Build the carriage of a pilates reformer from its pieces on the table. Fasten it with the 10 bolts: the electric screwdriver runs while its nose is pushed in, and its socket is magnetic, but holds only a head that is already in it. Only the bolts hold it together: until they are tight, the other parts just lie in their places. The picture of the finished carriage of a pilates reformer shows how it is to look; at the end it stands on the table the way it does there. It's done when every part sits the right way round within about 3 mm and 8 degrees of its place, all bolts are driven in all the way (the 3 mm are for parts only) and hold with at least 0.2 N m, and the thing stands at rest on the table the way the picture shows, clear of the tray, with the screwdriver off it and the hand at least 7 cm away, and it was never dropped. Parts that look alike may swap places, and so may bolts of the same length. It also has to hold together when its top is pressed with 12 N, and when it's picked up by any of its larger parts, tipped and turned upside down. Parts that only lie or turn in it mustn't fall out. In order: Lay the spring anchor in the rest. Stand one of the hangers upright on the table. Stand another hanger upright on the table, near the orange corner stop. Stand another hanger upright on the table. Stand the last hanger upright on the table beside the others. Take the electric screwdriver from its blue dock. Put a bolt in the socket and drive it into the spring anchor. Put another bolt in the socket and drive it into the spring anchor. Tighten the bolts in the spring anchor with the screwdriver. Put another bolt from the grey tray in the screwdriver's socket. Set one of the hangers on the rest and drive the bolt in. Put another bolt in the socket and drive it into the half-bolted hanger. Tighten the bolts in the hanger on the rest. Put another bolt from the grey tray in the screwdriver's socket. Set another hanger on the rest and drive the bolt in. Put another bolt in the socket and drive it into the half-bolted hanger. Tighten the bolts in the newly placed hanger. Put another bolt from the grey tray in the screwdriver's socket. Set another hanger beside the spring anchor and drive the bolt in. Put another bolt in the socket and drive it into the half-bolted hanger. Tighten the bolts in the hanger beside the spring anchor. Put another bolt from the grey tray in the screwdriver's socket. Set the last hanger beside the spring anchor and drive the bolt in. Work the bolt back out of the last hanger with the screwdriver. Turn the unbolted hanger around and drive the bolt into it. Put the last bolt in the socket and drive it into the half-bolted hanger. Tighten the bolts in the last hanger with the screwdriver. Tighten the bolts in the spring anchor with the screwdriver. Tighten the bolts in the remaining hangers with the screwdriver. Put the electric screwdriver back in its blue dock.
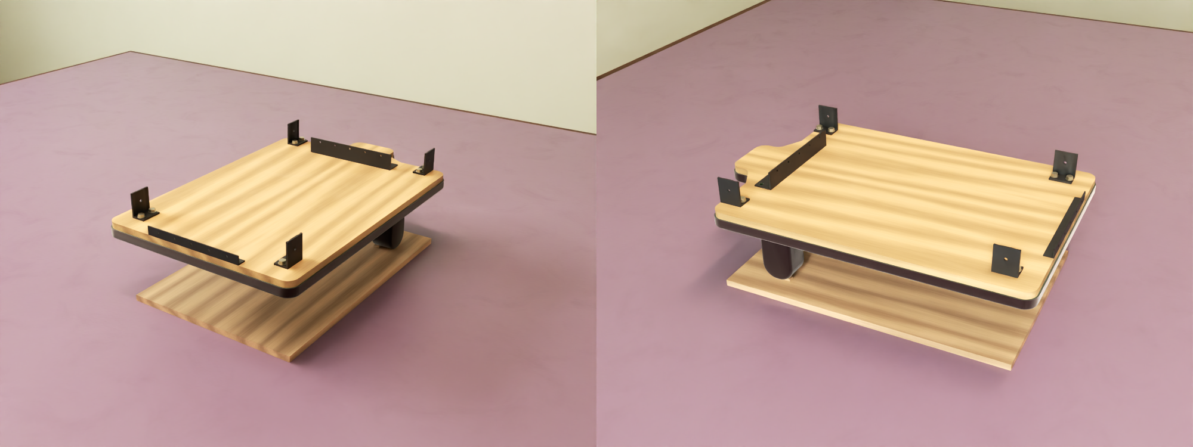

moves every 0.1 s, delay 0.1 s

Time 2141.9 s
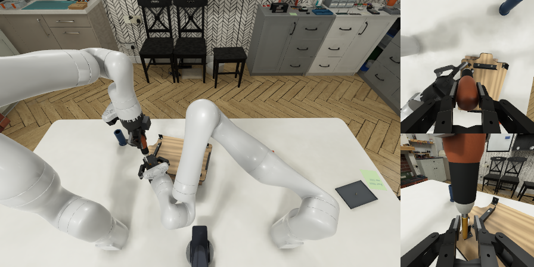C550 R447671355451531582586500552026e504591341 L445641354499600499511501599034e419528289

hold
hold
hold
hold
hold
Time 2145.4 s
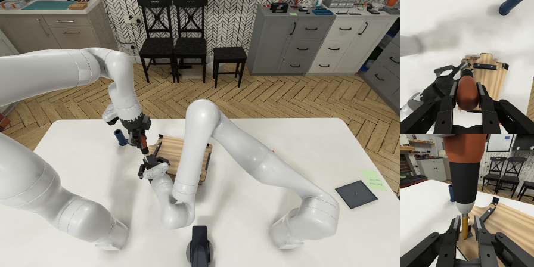C550 R447671355451531582586500552026e504591341 L445641354499600499511501599034e419528289

hold
hold
hold
hold
hold
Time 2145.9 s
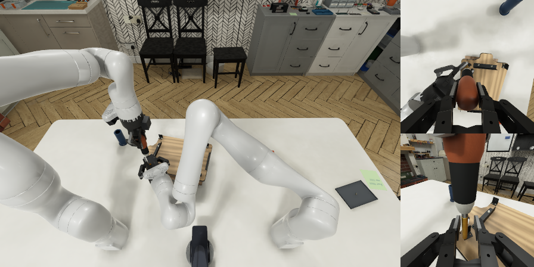C550 R447671355451531582586500552026e504591341 L445641354499600499511501599034e419528289

hold
hold
hold
hold
hold
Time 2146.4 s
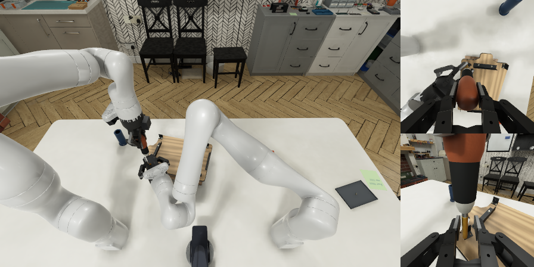C550 R447671355451531582586500552026e504591341 L445641354499600499511501599034e419528289

hold
hold
hold
hold
hold
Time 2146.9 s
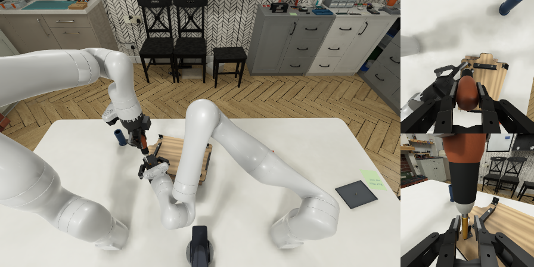C550 R447671355451531582586500552026e504591341 L445641354499600499512501599034e419528289

hold
hold
hold
hold
hold
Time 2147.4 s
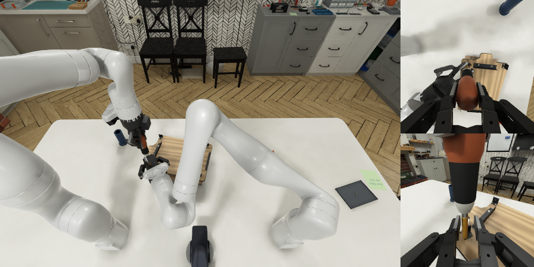C550 R447671355451531582586500552026e504591341 L445641354499600499511501599034e419528289

hold
hold
hold
hold
hold
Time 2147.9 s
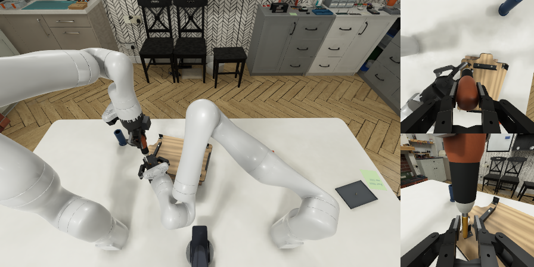C550 R447671355451531582586500552026e504591341 L445641354499600500511500599034e418528289

hold
hold
hold
hold
hold
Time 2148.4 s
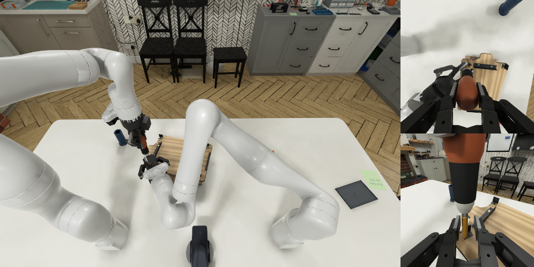C550 R447671355451531582586500552026e504591341 L445641354499600499511501599034e419528289

hold
hold
hold
hold
hold
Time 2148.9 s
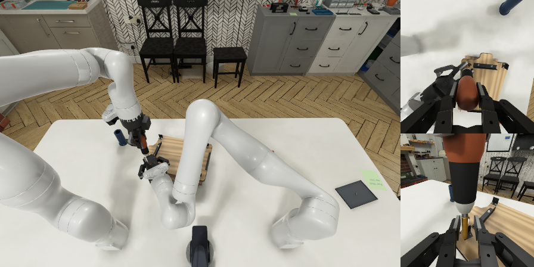C550 R447671355451531582586500552026e504591341 L445641354500600499511501599034e419528289

hold
hold
hold
hold
hold
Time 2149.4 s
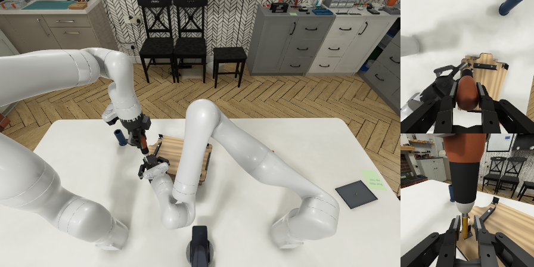C550 R447671355451531582586500552026e504591341 L445641354499600499511501599034e419528289

hold
hold
hold
hold
hold
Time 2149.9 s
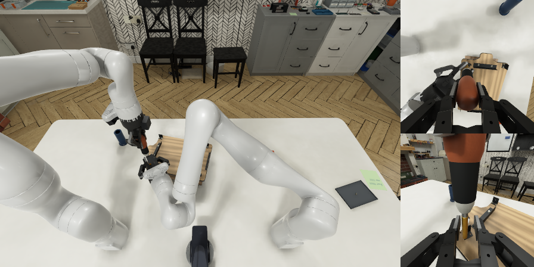C550 R447671355451531582586500552026e504591341 L445641354499600499511501599034e419528289

hold
hold
hold
hold
hold
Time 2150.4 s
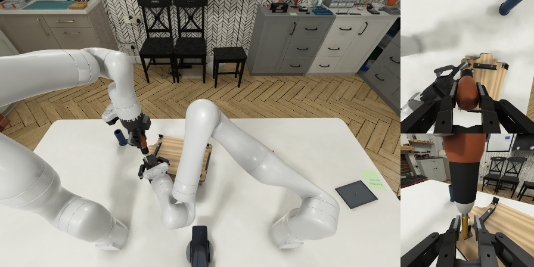C550 R447671355451531582586500552026e504591341 L445641354499600499511501599034e419528289

hold
hold
hold
hold
hold
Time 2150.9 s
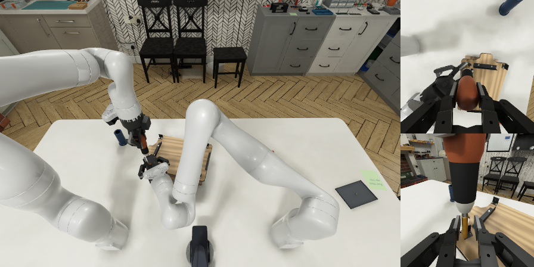C550 R447671355451531582586500552026e504591341 L445641354499600499511501599034e419528289

hold
hold
hold
hold
hold
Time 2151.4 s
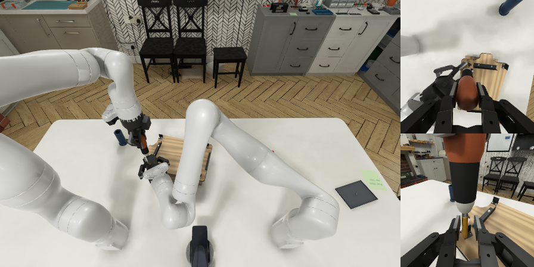C550 R447671355451531582586500552026e504591341 L445641354499600499511501599034e419528289

hold
hold
hold
hold
hold
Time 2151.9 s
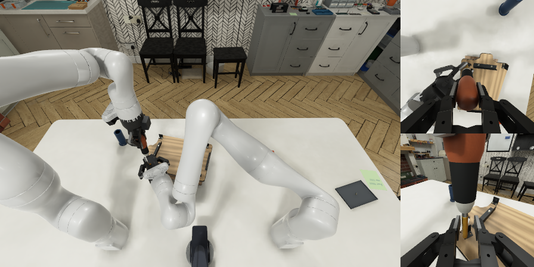C550 R447671355451531582586500552026e504591341 L445641354499600500511501599034e419528289

hold
hold
hold
hold
hold
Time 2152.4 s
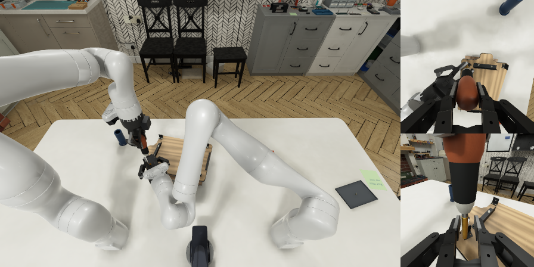C550 R447671355451531582586500552026e504591341 L445641354499600499511501599034e419528289

hold
hold
hold
hold
hold
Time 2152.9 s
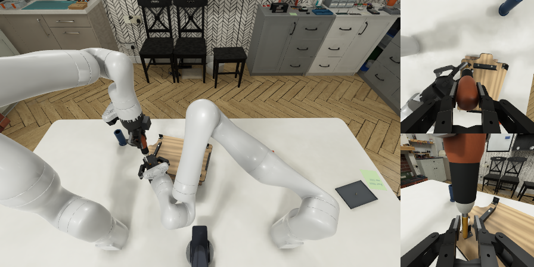C550 R447671355451531582586500552026e504591341 L445641354499600500511501599034e419528289

hold
hold
hold
hold
hold
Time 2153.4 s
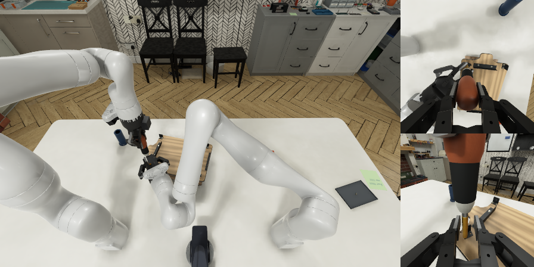C550 R447671355451531582586500552026e504591341 L445641354499600499511501599034e419528289

hold
hold
hold
L500499500501497500500
L500499500500494500500
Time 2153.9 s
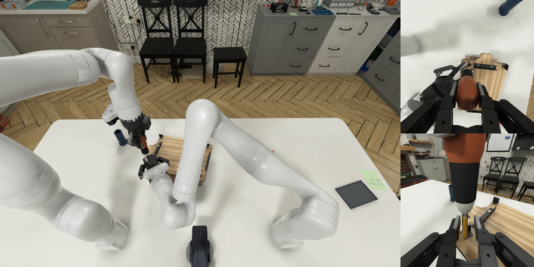C550 R447671355451531582586500552026e504591341 L445641354499600499511501599034e419528289

L501498501501489501500
L501499501500484500500
L500499500500480500500
L500499501500478500500
L500498501501478501500
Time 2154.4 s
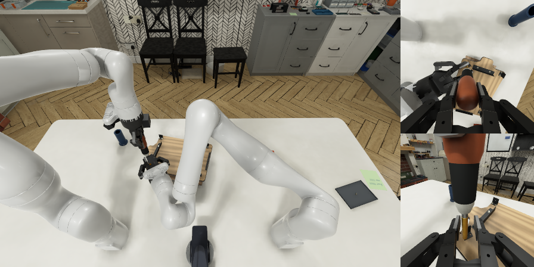C550 R447671355451531582586500552026e504591341 L445641354499600499484501599034e419528289

L500499500500478500500
L500499500499477499500
L500498501499477499500
L500498502500477500500
L499499501501478500500
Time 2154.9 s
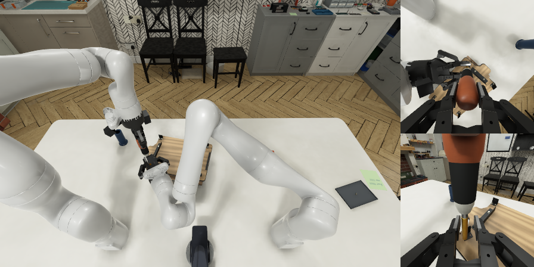C550 R447671355451531582586500552026e504591341 L445641355499600498445501584034e419528290

L499499500501480500500
L500498501500482500500
L500498501500485500500
L500498500501490500500
hold
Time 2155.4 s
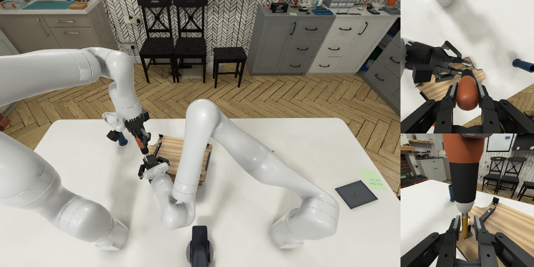C550 R447671355451531582586500552026e504591341 L446641355499600499421500562034e419528290

L500498501500499499500
hold
hold
L500499500
hold
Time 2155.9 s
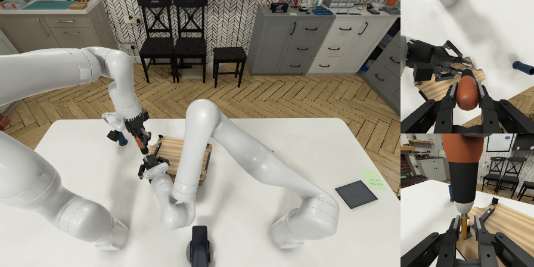C550 R447671355451531582586500552026e504591341 L445641355500600498420501560034e419528290

hold
hold
hold
hold
hold
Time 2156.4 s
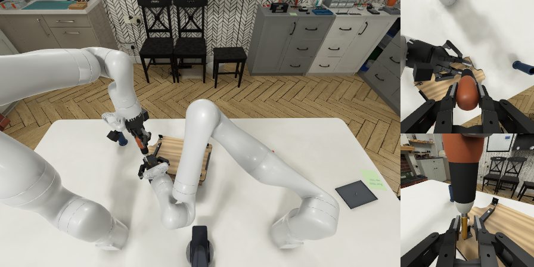C550 R447671355451531582586500552026e504591341 L445641355500600498420501560034e419528290

hold
hold
hold
hold
hold
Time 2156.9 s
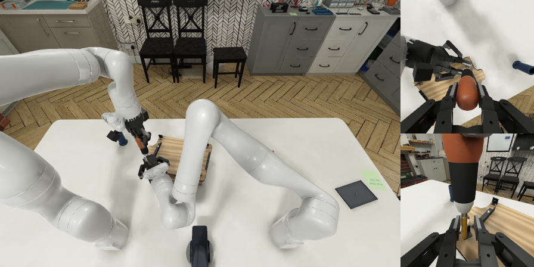C550 R447671355451531582586500552026e504591341 L445641355500600498420501560034e419528290

hold
hold
hold
hold
hold
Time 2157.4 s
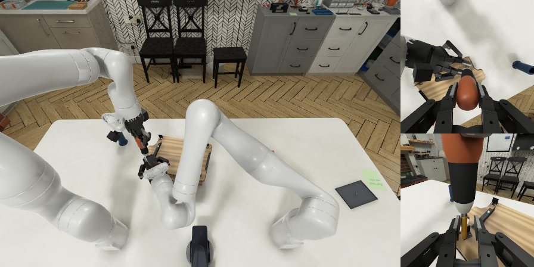C550 R447671355451531582586500552026e504591341 L445641355500600499420500560034e419528289

hold
L500499500500501500500
L500499500500507500500
L501499500500514500500
L501499500500519500500
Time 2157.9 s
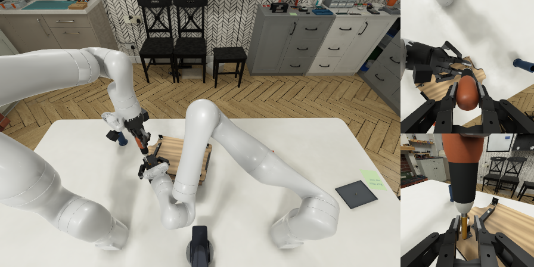C550 R447671355451531582586500552026e504591341 L445641355500600499422501563034e419528290

L501499499500521500500
L501499499500522500500
L501499500499523500500
L501499500500523501500
L501499500500522501500
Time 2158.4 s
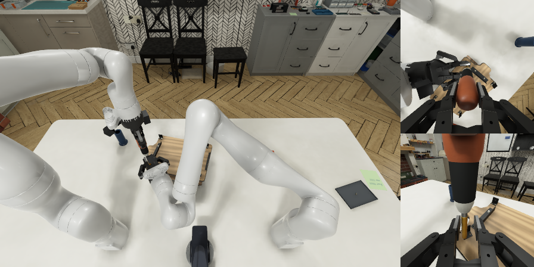C550 R447671355451531582586500552026e504591341 L445641355500600499452501588034e419528289

L501500499500522501500
L501500500500523501500
L501500500500523501500
L502500500500523501500
L502500499499522501500
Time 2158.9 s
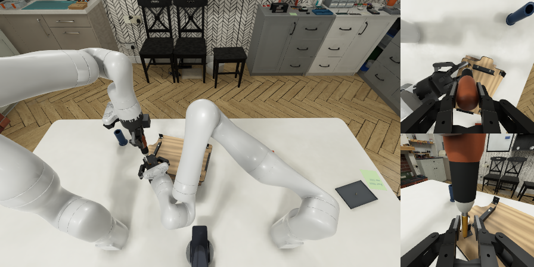C550 R447671355451531582586500552026e504591341 L445641355499600500495500600034e418528288

L502500499500522501500
L501500500500523501500
L501500499499523500500
L501500500500522501500
L501500500501522501500
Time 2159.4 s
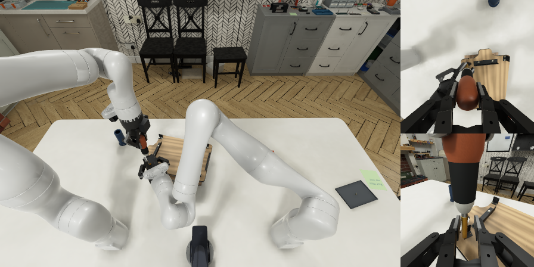C550 R447671355451531582586500552026e504591341 L445641354500600499536501593034e418528289

L501500500501523501500
L501500500500523500500
L501500499500522500500
L501500499501522501500
L501499499501523500500
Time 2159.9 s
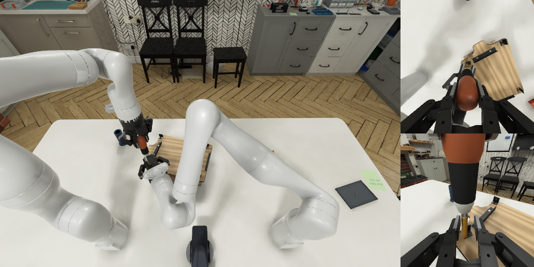C550 R447671355451531582586500552026e504591341 L445641354499600500570501571034e418528288

L501499500501523500500
L500499500501522500500
L500499500501522500500
L500499499502522500500
L501498500502523500500
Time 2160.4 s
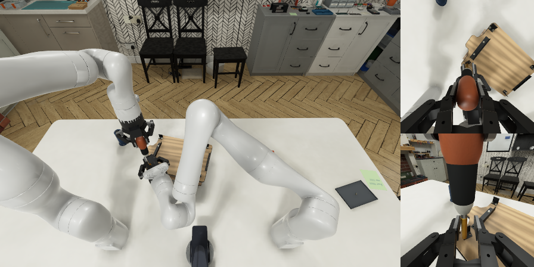C550 R447671355451531582586500552026e504591341 L444641354500600500593501537034e418528288

L500499500501523500500
L500499500501522500500
L500499500502522499500
L501499500502522500500
L500498501501522499500
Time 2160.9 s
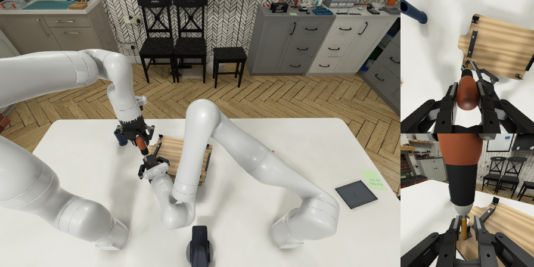C550 R447671355451531582586500552026e504591341 L444641354499600500600501496034e418528288

L500498500501522499500
L500498500501522499500
L500498500501522500500
L499498501501522499500
L499499501501522499500
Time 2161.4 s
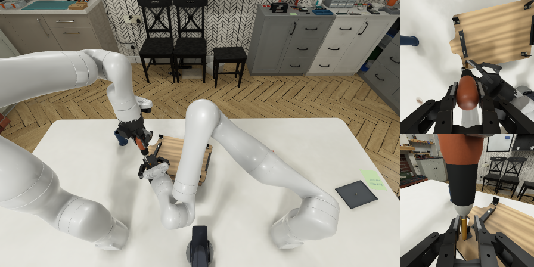C550 R447671355451531582586500552026e504591341 L444641354499600500591500460034e418528288

L500498501501522499500
L500498501501522499500
L500497500501522499500
L499498501501522499500
L499498500500522499500
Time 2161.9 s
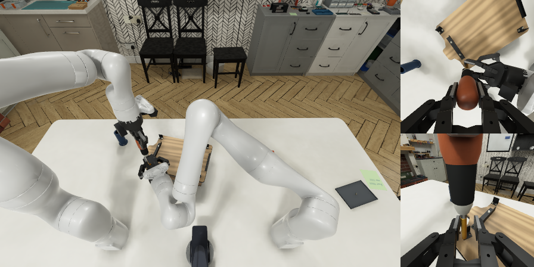C550 R447671355451531582586500552026e504591341 L444641355500600500564500423034e418528287

L499497500500522500500
L500497500501522500500
L499498501501522500500
L499498500501522499500
L500498501500522499500
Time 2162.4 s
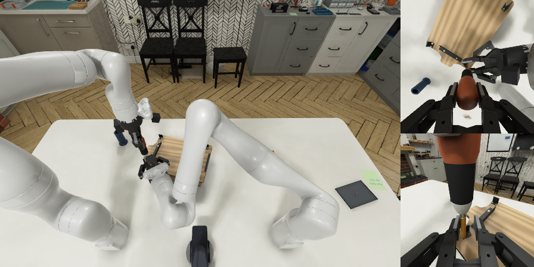C550 R446671355451531582586500552026e504591341 L444641355500600500528500404034e418528287

L500498501500522499500
L500499501501522499500
L500498500501521499500
L500498500501521500500
L500498501501522500500
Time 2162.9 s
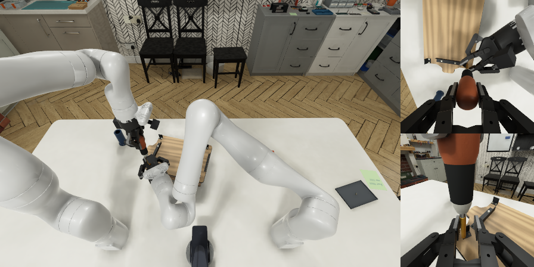C550 R446671355451531581586500552026e504591341 L444641355501600500491500400034e418528288

L500498501501522500500
L500498501500522500500
L500498501501522500500
L500498501501522500500
L500498500500522499500
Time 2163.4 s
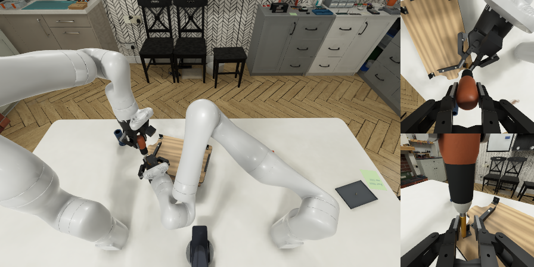C550 R446671355451531582586500552026e504591341 L444641356501600499448500414034e418528289

L500499501501522499500
L501498501501522500500
L501498501501522500500
L501498500501522499500
L500498500501522499500
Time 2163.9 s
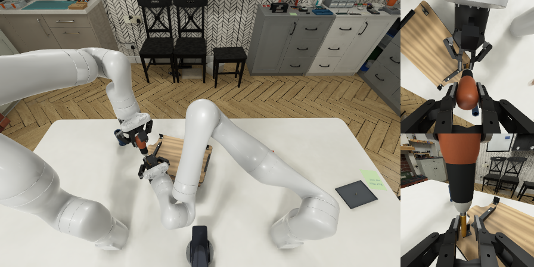C550 R447671355451531582586500552026e504591341 L445641356501600499418500442034e418528289

L501498500501522499500
L501498501501522499500
L501498501501522500500
L501498501501521499500
L501498500500520499500
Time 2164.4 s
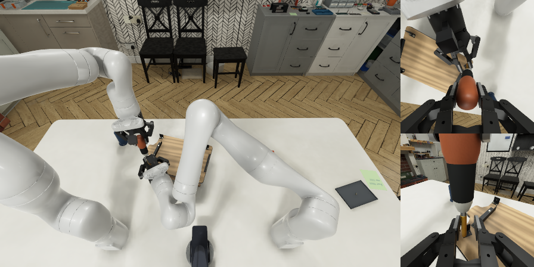C550 R447671355451531582586500552026e504591341 L445641356500600498403500476034e418528290

L500498500500517500500
L500498500501512500500
L500498500501506500500
hold
hold
